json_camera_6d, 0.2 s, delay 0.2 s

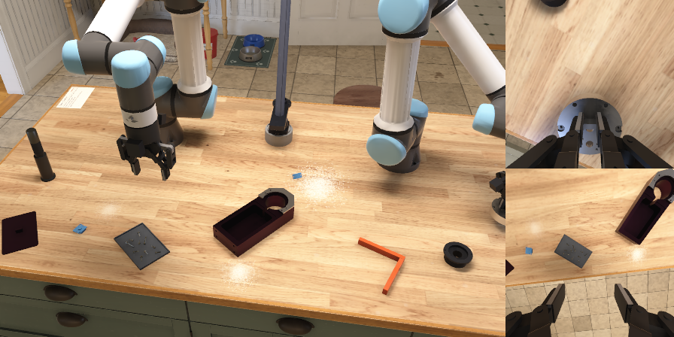R -247 5 1145, 1 77 64, 96 17 -22, 69. L 725 101 1346, 1 77 63, -35 -59 73, 17. Camera 1025, -1 -77 -64
{"right": {"position": [-0.247, 0.005, 1.145], "rotation": [0.283, -0.616, 0.735, 0.959, 0.172, -0.224], "gripper": 0.069}, "left": {"position": [0.725, 0.101, 1.346], "rotation": [-0.937, 0.227, -0.267, -0.350, -0.593, 0.725], "gripper": 0.017}}

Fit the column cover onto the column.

{"right": {"position": [-0.325, 0.027, 1.182], "rotation": [0.435, -0.574, 0.694, 0.900, 0.270, -0.341], "gripper": 0.054}, "left": {"position": [0.638, 0.097, 1.348], "rotation": [-0.937, 0.228, -0.266, -0.350, -0.593, 0.725], "gripper": 0.000}}
